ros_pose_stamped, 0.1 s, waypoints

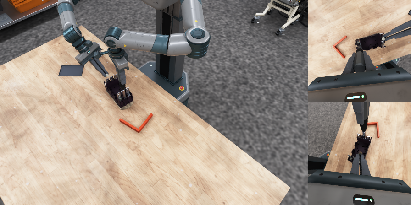R 596 161 164, -20 51 -84, 98 9 -18, 5. L 583 299 218, -1 1 -100, -26 -97 0, 29. Base. Camera 1005 968 1083, -41 -42 -81, -72 70 0
right_pose: {position: {x: 0.5961, y: 0.1606, z: 0.1641}, orientation: {x: -0.663, y: -0.693, z: -0.120, w: 0.259}}
right_gripper: {position: 0.0049}
left_pose: {position: {x: 0.5828, y: 0.2987, z: 0.2183}, orientation: {x: -0.991, y: 0.130, z: 0.006, w: 0.002}}
left_gripper: {position: 0.0288}
base: {forward: 0.0000, left: 0.0000, turn_left: 0.000}

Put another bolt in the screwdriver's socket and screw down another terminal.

right_pose: {position: {x: 0.5827, y: 0.2255, z: 0.1042}, orientation: {x: -0.559, y: -0.766, z: -0.169, w: 0.269}}
right_gripper: {position: 0.0000}
left_pose: {position: {x: 0.5824, y: 0.2997, z: 0.2111}, orientation: {x: -0.991, y: 0.131, z: 0.007, w: 0.006}}
left_gripper: {position: 0.0002}
base: {forward: -0.0003, left: -0.0008, turn_left: 0.000}
